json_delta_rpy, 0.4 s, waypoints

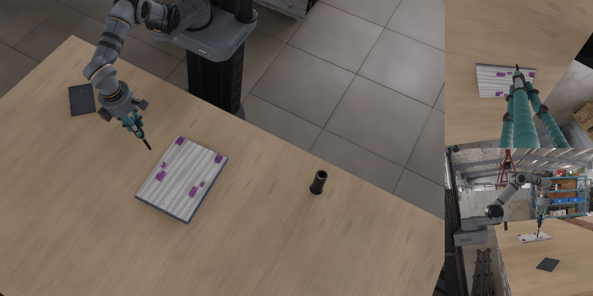R 589 121 195, -14 15 -98, -56 -83 -4, 30. Base. Camera 1206 814 1475, -46 -27 -84, -52 85 2

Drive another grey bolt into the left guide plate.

{"arm": {"position": {"x": 11.3, "y": 81.5, "z": -10.3}, "rotation": {"roll": -7.4, "pitch": -7.8, "yaw": -2.3}, "grip": 0.08}, "base": {"forward": 0.0, "left": 0.2, "turn_left": 0.0}}
